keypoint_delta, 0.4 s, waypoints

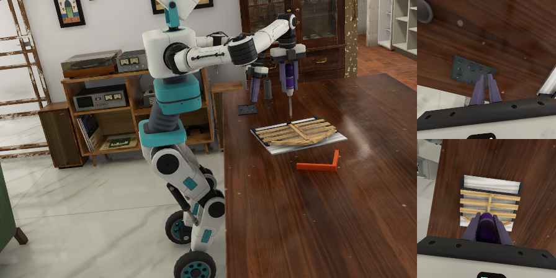R 272 456 1582, 0 100 0, 99 0 17, 35. L 152 597 1950, -20 97 -11, 48 0 -88, 10. Base. Camera 663, -5 37 93, 99 13 0

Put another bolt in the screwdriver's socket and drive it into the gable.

R526514419535500504466500493 L477502507508506530555506535 B500500500
